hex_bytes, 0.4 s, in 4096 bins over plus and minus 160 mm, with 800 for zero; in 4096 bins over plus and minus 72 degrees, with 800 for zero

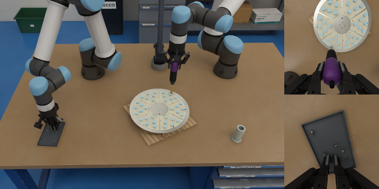R -436 1004 787, -1 100 0, -93 -1 35, 10. L 165 786 1000, -1 100 -1, -99 -1 10, 35. Camera 1034, 0 70 71, 100 0 0

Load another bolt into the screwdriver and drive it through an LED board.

800800800800800800E207FF8017C37FE8007F9B49
